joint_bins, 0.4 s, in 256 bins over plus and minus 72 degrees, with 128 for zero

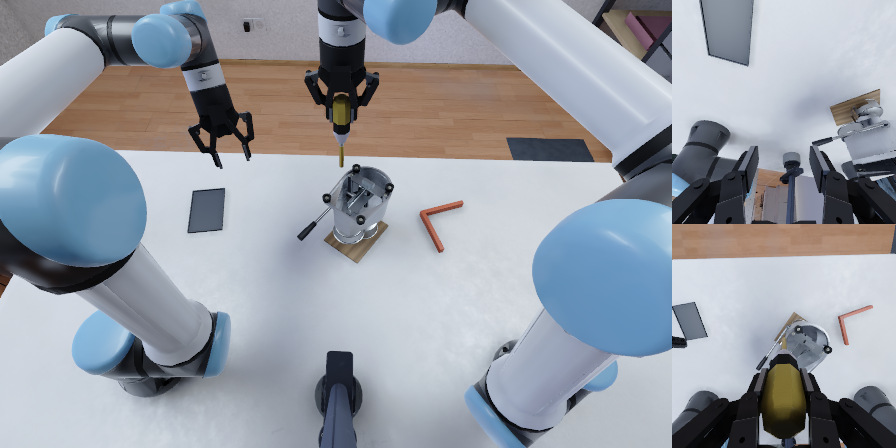R joints 34 12 71 82 90 35, 463 10 387, -1 -1 -100, -3 -100 1, 34. L joints -2 4 97 74 79 20, 459 257 257, -44 -20 -88, 42 -91 -1, 56. Camera -91 2 850, 53 2 -85, 3 -100 0

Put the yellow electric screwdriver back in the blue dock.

137 137 126 134 128 102 73 127 157 107 89 109 114 167
